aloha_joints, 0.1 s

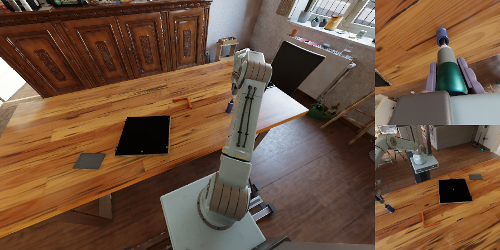R joints 41 53 7 57 -30 83 -44, 584 -411 210, 1 0 -100, -25 -97 0, 35. Torso joints 513. Base. Camera 11 155 736, 59 -25 -77, -39 -92 0
[0.720, 0.930, 0.126, 0.995, -0.519, 1.445, -0.770, 0.49, 0.513, 0.000, 0.000, 0.000]

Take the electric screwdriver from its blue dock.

[0.715, 0.907, 0.115, 0.934, -0.547, 1.549, -0.820, 0.36, 0.513, 0.000, 0.000, 0.000]
